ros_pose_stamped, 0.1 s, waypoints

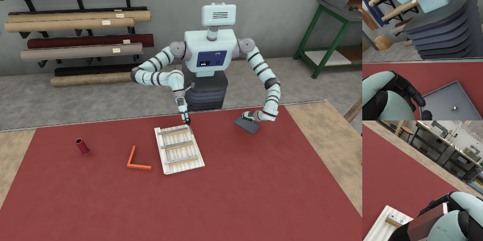R 574 -235 227, 3 21 -98, 100 -10 1, 26, tips 12 18 105, 19 58 106, 4 56 105. L 492 173 56, -22 17 -96, 61 79 0, 2, tips 15 -29 91, 15 -51 92, 6 -37 62. Base. Camera 1255 -362 981, -66 10 -75, 13 99 1
right_pose: {position: {x: 0.5744, y: -0.2355, z: 0.2270}, orientation: {x: -0.737, y: -0.668, z: -0.082, w: 0.067}}
right_gripper: {position: 0.0263}
right_thumb: {thumb_x: 0.0121, thumb_y: 0.0181, thumb_z: 0.1046}
right_index: {index_x: 0.0185, index_y: 0.0578, index_z: 0.1056}
right_middle: {middle_x: 0.0035, middle_y: 0.0561, middle_z: 0.1050}
left_pose: {position: {x: 0.4917, y: 0.1728, z: 0.0562}, orientation: {x: -0.319, y: -0.937, z: -0.045, w: 0.133}}
left_gripper: {position: 0.0024}
left_thumb: {thumb_x: 0.0146, thumb_y: -0.0288, thumb_z: 0.0906}
left_index: {index_x: 0.0150, index_y: -0.0507, index_z: 0.0917}
left_middle: {middle_x: 0.0055, middle_y: -0.0368, middle_z: 0.0624}
base: {forward: 0.0000, left: 0.0000, turn_left: 0.000}

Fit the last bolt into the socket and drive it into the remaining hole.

right_pose: {position: {x: 0.5807, y: -0.2324, z: 0.2246}, orientation: {x: -0.772, y: -0.622, z: -0.069, w: 0.115}}
right_gripper: {position: 0.0124}
right_thumb: {thumb_x: 0.0146, thumb_y: 0.0433, thumb_z: 0.0967}
right_index: {index_x: 0.0169, index_y: 0.0420, index_z: 0.1004}
right_middle: {middle_x: 0.0034, middle_y: 0.0495, middle_z: 0.1026}
left_pose: {position: {x: 0.4917, y: 0.1729, z: 0.0557}, orientation: {x: -0.319, y: -0.937, z: -0.044, w: 0.133}}
left_gripper: {position: 0.0032}
left_thumb: {thumb_x: 0.0146, thumb_y: -0.0284, thumb_z: 0.0911}
left_index: {index_x: 0.0149, index_y: -0.0505, index_z: 0.0917}
left_middle: {middle_x: 0.0055, middle_y: -0.0360, middle_z: 0.0621}
base: {forward: 0.0003, left: 0.0009, turn_left: 0.000}
